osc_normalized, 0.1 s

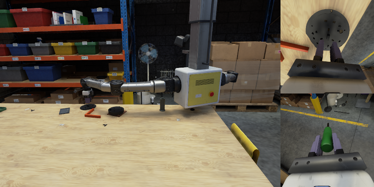R 610 -313 146, 89 8 -44, 8 -100 -1, 30. L 402 810 57, 0 1 -100, 92 -40 0, 22. Base. Camera -1122 810 583, 91 -28 -31, -31 -95 -3

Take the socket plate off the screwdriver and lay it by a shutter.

[0.000, 0.000, 0.000, 0.000, 0.000, 0.000, 0.99, -0.004, -0.007, 0.018, 0.000, 0.000, 0.000, 0.54, 0.000, 0.000, 0.000]
